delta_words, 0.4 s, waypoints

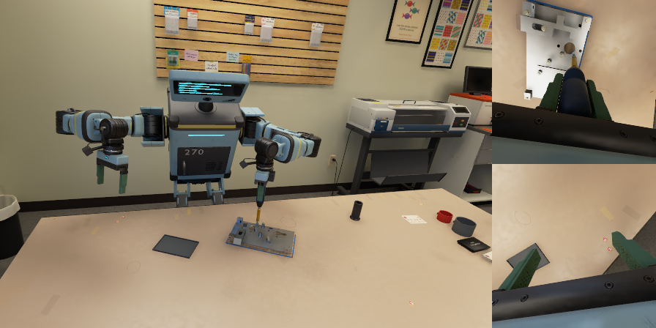R -453 500 927, -9 98 -15, -86 0 50, 110. L 103 561 1038, -1 100 0, 25 0 97, 34. Base. Camera 731, 3 38 92, 100 -7 0

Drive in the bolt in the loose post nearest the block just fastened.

R right 0 L down 2 away 1 close 34 B500500500
